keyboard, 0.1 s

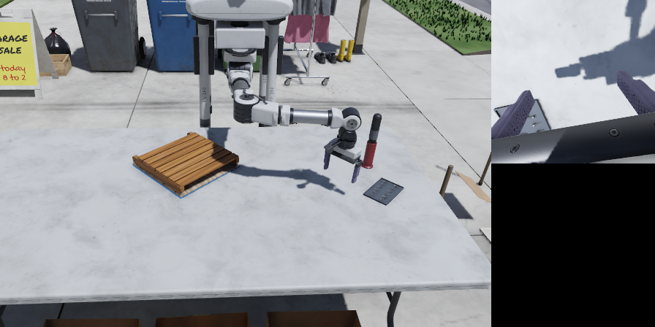R 371 884 1314, -2 100 1, -73 -2 68, 110. Base. Camera 1727, 1 54 84, 100 -2 0

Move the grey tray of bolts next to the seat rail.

> d23 f4
